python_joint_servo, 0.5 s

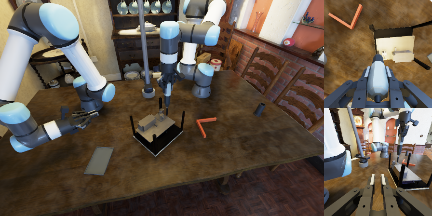R joints -32 17 115 48 62 2, 371 -323 947, -50 86 -8, 87 50 0, 13. L joints 34 -7 108 100 90 -116, 341 69 1031, -1 0 -100, 50 -87 -1, 32. Camera 957 -89 1446, -74 15 -66, 20 98 0
right.servo_j([-0.560, 0.303, 2.011, 0.836, 1.087, 0.043])
right.gripper.move(0.013)
left.servo_j([0.594, -0.128, 1.885, 1.750, 1.572, -2.026])
left.gripper.move(0.032)

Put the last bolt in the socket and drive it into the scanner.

right.servo_j([-0.560, 0.302, 2.011, 0.836, 1.087, 0.045])
left.servo_j([0.595, -0.125, 1.895, 1.762, 1.573, -2.026])
left.gripper.move(0.023)
